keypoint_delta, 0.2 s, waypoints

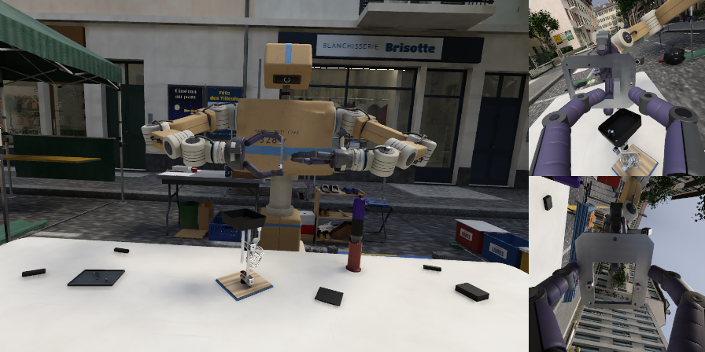R 43 45 729, 100 -1 -4, 1 -97 26, 76, tips 0 -50 146, 0 43 146. L 93 51 741, -100 1 6, 6 26 96, 25, tips 0 21 146, 0 -21 147. Base. Camera 409, 1 14 99, 100 -4 0

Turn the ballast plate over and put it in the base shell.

R500500500500485504499513496t500532496i500458486 L483499500502503507500502498t500500501i500499500 B500500500
